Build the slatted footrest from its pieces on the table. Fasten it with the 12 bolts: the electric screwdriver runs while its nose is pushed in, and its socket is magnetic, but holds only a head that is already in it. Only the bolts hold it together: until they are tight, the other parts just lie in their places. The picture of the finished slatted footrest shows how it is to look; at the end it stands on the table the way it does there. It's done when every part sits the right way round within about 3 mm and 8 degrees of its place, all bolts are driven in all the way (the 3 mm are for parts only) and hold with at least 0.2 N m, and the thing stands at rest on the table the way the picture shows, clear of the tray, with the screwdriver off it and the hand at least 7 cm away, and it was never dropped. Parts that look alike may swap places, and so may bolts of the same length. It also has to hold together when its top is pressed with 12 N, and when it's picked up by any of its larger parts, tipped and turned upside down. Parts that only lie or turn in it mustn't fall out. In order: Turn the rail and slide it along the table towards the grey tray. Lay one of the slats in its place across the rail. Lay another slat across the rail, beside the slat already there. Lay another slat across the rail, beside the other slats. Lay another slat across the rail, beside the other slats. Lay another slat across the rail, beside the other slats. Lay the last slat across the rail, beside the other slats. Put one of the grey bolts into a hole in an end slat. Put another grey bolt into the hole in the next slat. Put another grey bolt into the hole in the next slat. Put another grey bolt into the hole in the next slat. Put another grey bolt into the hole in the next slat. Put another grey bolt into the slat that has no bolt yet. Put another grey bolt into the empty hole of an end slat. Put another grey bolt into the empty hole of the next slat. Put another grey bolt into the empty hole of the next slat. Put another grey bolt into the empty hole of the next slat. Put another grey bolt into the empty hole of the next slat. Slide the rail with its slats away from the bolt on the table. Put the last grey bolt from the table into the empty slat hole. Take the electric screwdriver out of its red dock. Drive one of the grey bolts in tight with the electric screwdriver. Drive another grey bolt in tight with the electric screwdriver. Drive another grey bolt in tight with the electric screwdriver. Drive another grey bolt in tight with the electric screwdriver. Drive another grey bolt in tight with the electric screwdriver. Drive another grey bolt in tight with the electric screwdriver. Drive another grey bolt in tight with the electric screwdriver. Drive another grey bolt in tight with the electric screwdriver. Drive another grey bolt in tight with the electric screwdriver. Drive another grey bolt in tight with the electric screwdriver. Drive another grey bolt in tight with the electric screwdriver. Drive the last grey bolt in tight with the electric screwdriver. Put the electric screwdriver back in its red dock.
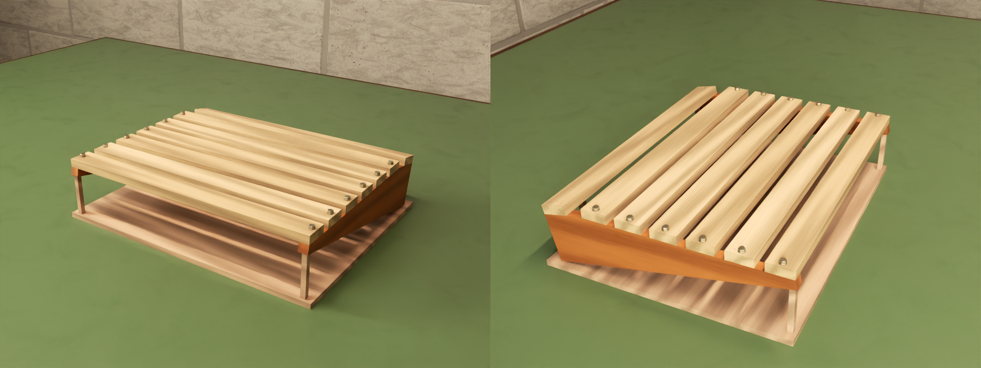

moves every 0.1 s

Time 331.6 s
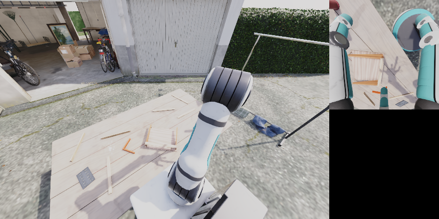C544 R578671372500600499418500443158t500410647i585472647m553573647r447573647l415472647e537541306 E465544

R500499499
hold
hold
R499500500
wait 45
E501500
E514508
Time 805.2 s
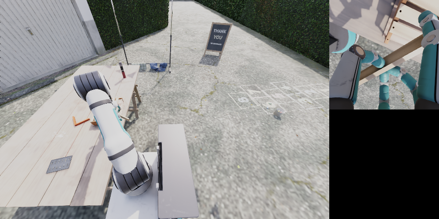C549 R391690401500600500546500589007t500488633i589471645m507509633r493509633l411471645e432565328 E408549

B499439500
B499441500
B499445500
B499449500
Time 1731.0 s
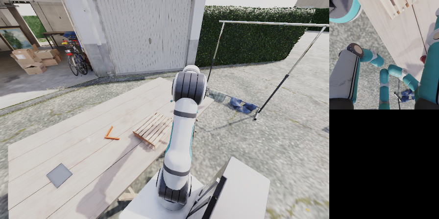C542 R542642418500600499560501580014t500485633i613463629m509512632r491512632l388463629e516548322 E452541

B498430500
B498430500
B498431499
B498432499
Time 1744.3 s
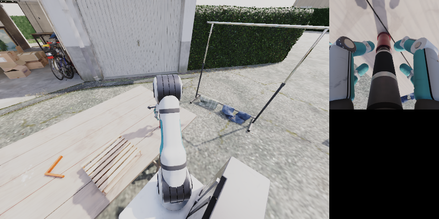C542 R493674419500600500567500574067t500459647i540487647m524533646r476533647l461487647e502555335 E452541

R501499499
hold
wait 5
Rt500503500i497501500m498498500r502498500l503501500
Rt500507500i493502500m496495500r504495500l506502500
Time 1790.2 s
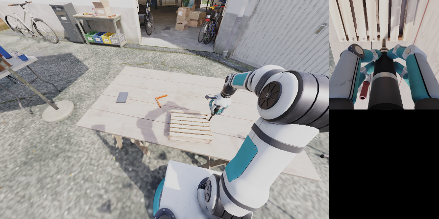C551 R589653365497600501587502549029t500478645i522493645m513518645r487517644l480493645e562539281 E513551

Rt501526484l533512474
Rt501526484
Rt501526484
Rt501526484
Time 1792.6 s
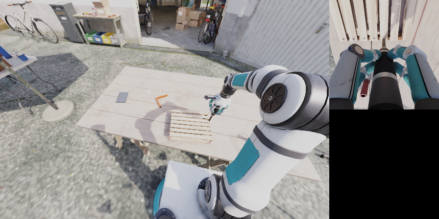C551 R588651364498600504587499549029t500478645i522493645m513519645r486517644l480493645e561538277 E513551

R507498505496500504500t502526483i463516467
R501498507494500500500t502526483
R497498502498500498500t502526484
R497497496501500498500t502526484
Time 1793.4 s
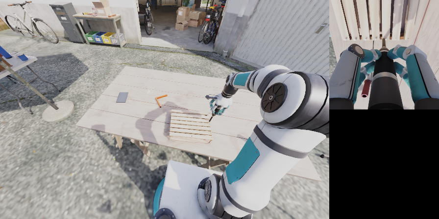C552 R588651362498600501587502549029t500478645i522493645m513519645r486517644l480493645e561538277 E513551

Rt502526484m475466464r525471470
Rt502526484
Rt502526484m476466464
Rt502526484
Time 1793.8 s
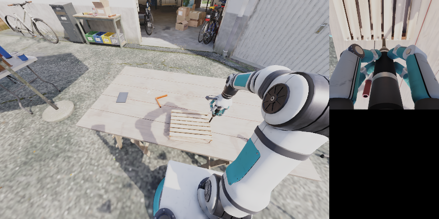C552 R588651361498600501587502549029t500478645i522493645m513519645r487517644l480493645e561537277 E513551

Rt502526484i462515468
Rt502526484
Rt502526484
Rt502526483
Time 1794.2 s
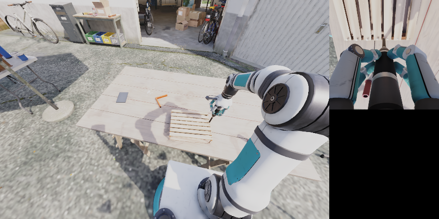C552 R588651361498600501587502549029t500478645i522493645m513519645r487517644l479493645e561537277 E513551

Rt502526484
Rt502526484
Rt502526484
Rt502526484
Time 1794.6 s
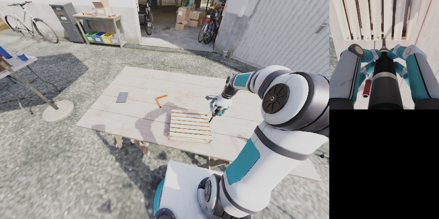C552 R588651361498600501587502549029t500478645i522493645m513519645r487517644l479493645e561537277 E513551

Rt502526484
Rt502526484
Rt502526484
Rt502526484
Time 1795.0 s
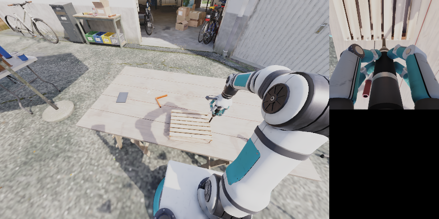C552 R588651361498600501587502549029t500478645i522493645m513519645r487517644l479493645e561537277 E513551

Rt502526484
Rt502526484
R501496498t502526484
R501494497t502526484
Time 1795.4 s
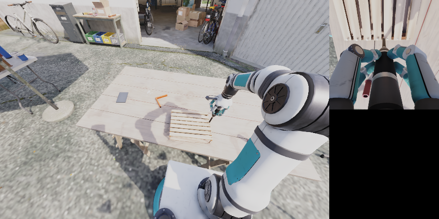C552 R588651361498600501587502549029t500478645i522493645m513519645r487517644l479493645e561537276 E513551

R500493494t502526484r525471470
R500494490t502526484i462515467l533512474
R500495488t502526484
R500497488499500500500t502526484
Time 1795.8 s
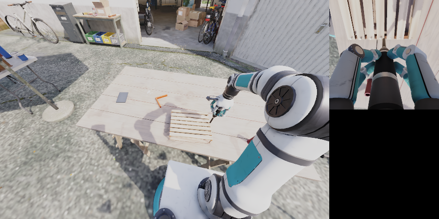C552 R588649358498600501587502549029t500478645i522493645m513519645r487517644l479493645e560536273 E513551

R499499492t502526484
R500500495t502526484
Rt502526484
Rt502526484
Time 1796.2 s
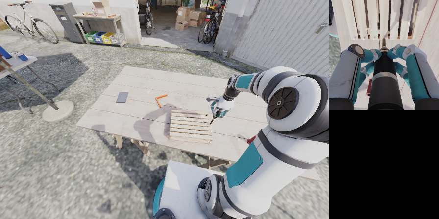C552 R588649356498600500587502549029t500478645i522493645m513519645r487517644l479493645e560536272 E513551

R500498499t502526484
Rt502526484
Rt502526484
Rt502526484
Rt502526484
Rt502526484
Rt502526484
Rt502526484
Rt502526484
Rt502526484
Rt502526484
Rt502526484
Rt502526484
Rt502526484
Rt502526484
Rt502526484
R501499499t502526484
R501500499t502526484
R501500500t502526484
R501499501t502526484
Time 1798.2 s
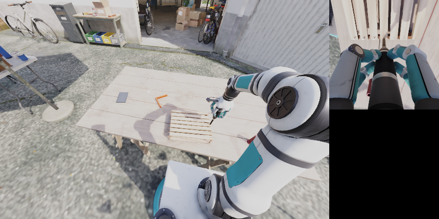C552 R588650356498600500587502549029t500478645i522493645m513519645r487517644l479493645e560536273 E513551

R500498500t502526484
R498498498t502526484
R498498497t502526484
R499498497t502526484
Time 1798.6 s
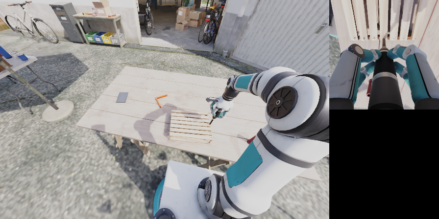C552 R587650356498600500587502549029t500478645i522493645m513519645r487517644l479493645e560536273 E513551

R501499496t502526484
R503499496t502525484
R504499498t502526484m476467465
R503499500t502526484
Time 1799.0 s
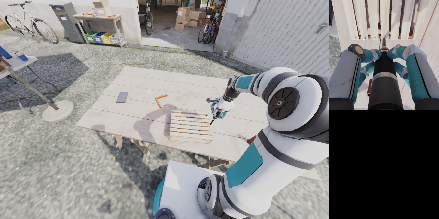C552 R588650356498600500587502549029t500478645i522493645m513519645r487517644l480493645e560536272 E513551

R503499501t502526484
R502499502t502525484m475466464
R500499502t502525484
R498499501t502526484
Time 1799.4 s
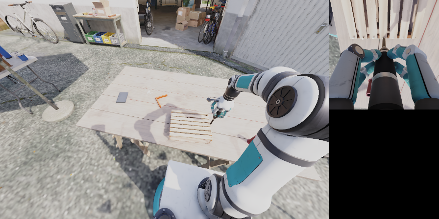C552 R589650357498600500587502549029t500478645i522493645m513518645r487517644l479493645e560536273 E513551

R497499499t502526484
R497499498t502525484
R498499496t502525484m476467466
R499500495t502525484m476467465
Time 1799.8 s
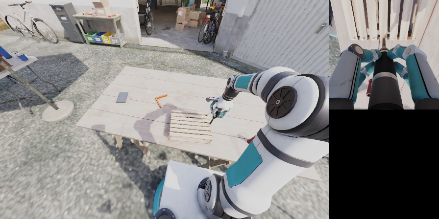C552 R588650356498600500587502549029t500478645i522493645m513519645r487517644l479493645e560536273 E513551

R501500495t502525484
R503499496t502525484
R504499498t502525484
R504499499t502525484
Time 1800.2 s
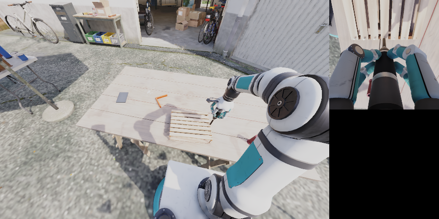C552 R588650355498600500587502549029t500478645i522492645m514518645r487518644l480494645e560536272 E513551

R502499500t502526484i462516467m475466464
R500499501t502526484
R499499501t502526484m475467465
Rt502525484
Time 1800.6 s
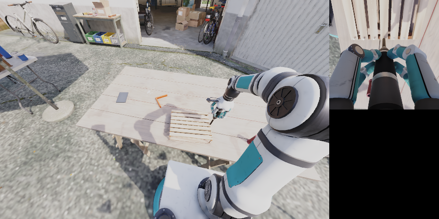C552 R588650356497600500587502549029t500478645i522493645m514518645r487518644l479493645e560536273 E513551

R500500499t502525484
Rt502525484m475466464
Rt502526484
Rt502525484
Rt502525484m476467465
Rt502525484
R500499499t502525484
R500497499t502525484
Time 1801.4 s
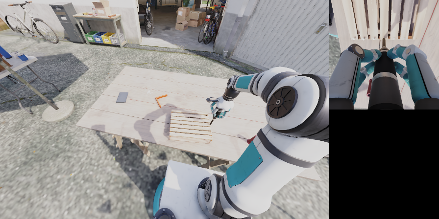C552 R588650356498600500587502549029t500478645i522493645m514518645r487518644l479493645e560536273 E513551

Rt502525484
R500497500t502525484
Rt502525484
R501498500t502525484
Rt502525484
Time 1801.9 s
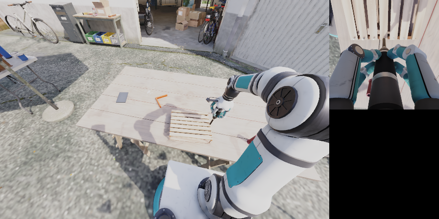C552 R588650356498600500587502549029t500478645i522493645m514518645r487518644l479494645e560536273 E513551

R502498499t502525484
R502498498t502525484
R501498497t502525484
R500498496t502525484
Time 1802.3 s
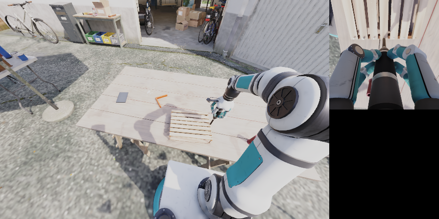C552 R588650356498600500587502549029t500478645i522493645m514518645r487518644l479494645e560536273 E513551

R499499497t502525484
Rt502525484
R499499500t502525484
R499498501t502525484
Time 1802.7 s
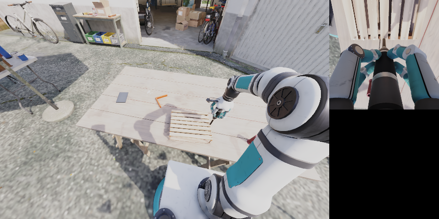C552 R588650356498600500587502549029t500478645i522493645m514518645r487518644l479494645e560536273 E513551

Rt502525484
R501499501t502525484
R502499501t502525484i462517467
R503499500t502525484
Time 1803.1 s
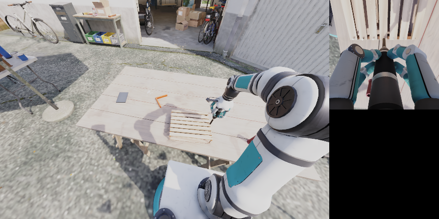C552 R588650357498600500587502549029t500478645i522493645m514518645r487518644l479494645e560536273 E513551

R503498498t502525484m475466464
R502498497t502525484
R501497496t502525484
R500497497t502525484m476467465
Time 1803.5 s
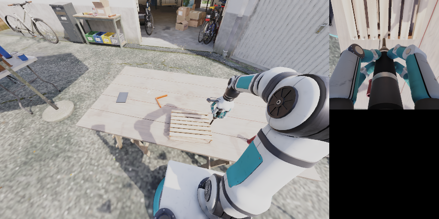C552 R588650356497600500587502549029t500478645i522493645m514518645r487518644l480493645e560536273 E513551

R499498499t502525484
R499499500t502525484
R500500499t502525484m475467465
Rt502525484
Rt502525484l533511475
Rt502525484
Rt502525484
Rt502525484
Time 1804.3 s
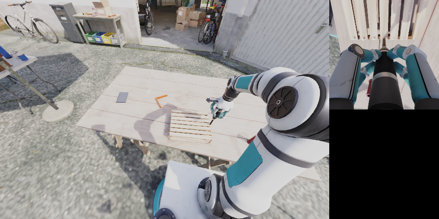C552 R588650356498600500587502549029t500478645i522493645m513519645r487518644l480493645e560536273 E513551

Rt502525484
R501498499t502525484m476467465
R502497498t502525484
R502497499t502525484
R502497501t502525484
R500498502t502525484
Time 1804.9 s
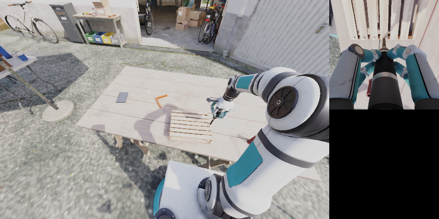C552 R588650356497600500587502549029t500478645i522493645m514518645r487517644l480493645e560536273 E513551

R499499501t502525484m475466464
R498499500t502525484
R497498498t502525484
R498498496t502525484m476467465
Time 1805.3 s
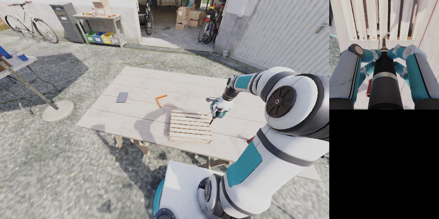C552 R588650356498600500587502549029t500478645i522493645m513518645r487517644l479493645e560536273 E513551

R500498495t502525484
R502498496501500500500t502525484
R503498496t502525484
R504498498t502525484
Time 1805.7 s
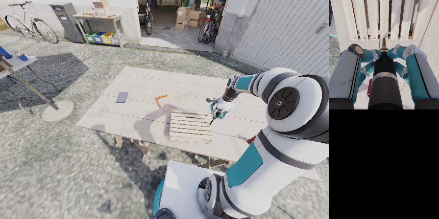C552 R588650355498600501587501549029t500478645i522493645m514518645r487517644l480493645e560536272 E513551

R504498500t502525484
R503498501t502525484
R502498502t502525484m475466464
R501498503t502525484
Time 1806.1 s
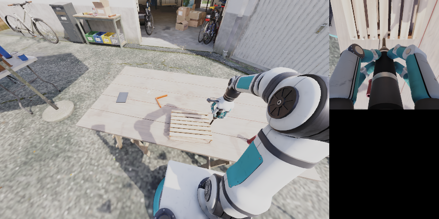C552 R589650356497600501587502549029t500477645i522493645m514518645r487517644l480493645e560536273 E513551

R499499502t502525484r524471470
R497499500t502525484
R496498498t502525484
R497498496t502525484
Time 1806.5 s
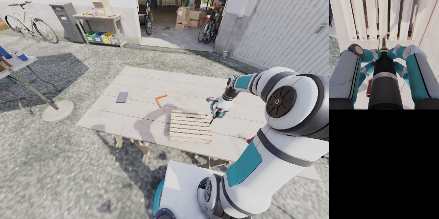C552 R588651357498600500587502549029t500478645i522493645m513518645r487517644l479493645e560536273 E513551

R499498495t502525484i462516467m476467465
R501498497t502525484
R503498499t502525484
R503498500t502525484
